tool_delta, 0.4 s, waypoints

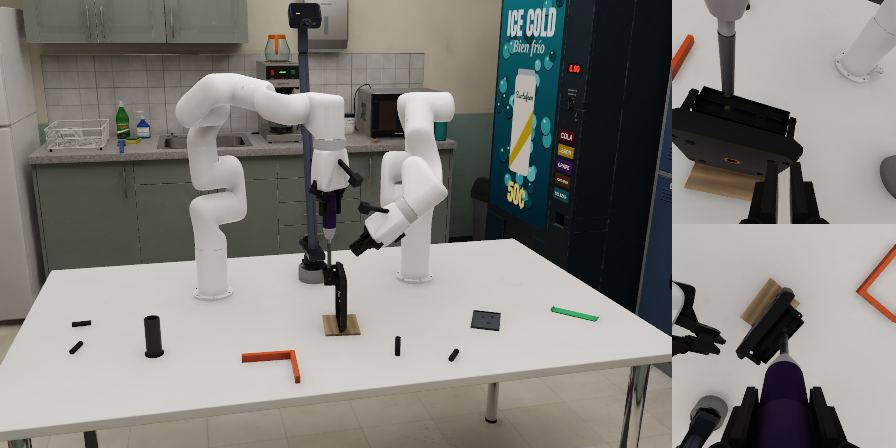R -14 434 1650, 1 100 0, -71 1 -71, 35. L 68 569 1722, -78 63 -2, -24 -27 93, 8. Camera 785, 0 28 96, 100 0 0

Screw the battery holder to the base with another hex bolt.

R497441470500500486465 L439468461509485441501
